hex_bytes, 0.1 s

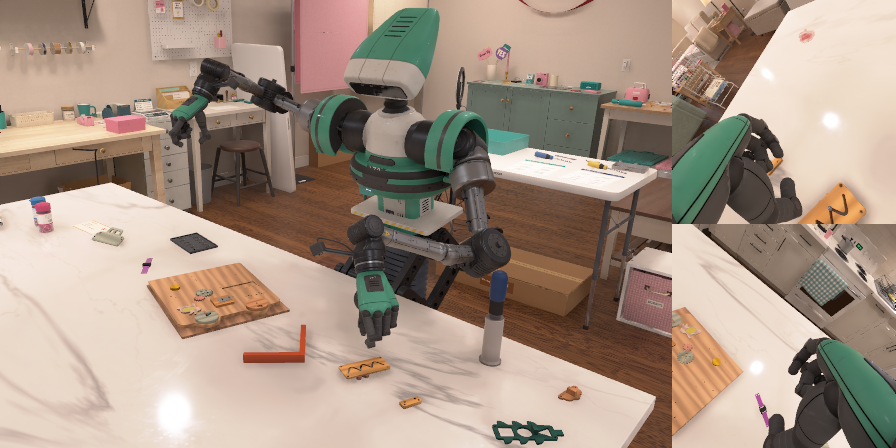R -387 350 1590, 0 100 0, -68 0 -74, 32, tips 16 14 108, 16 80 109, 6 44 74, -10 40 66, -21 39 60. L 70 611 1027, 0 100 -1, -18 1 98, 14, tips 17 -26 106, 17 -67 108, 6 -44 74, -10 -40 65, -21 -39 59. Base. Camera 713, 1 34 94, 100 -2 0

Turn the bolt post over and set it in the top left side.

800800800800800800A8F8008008008008008008008008008008008008008008007667438908037F6748DB1800800800800800800800800800800800800800800800800800800
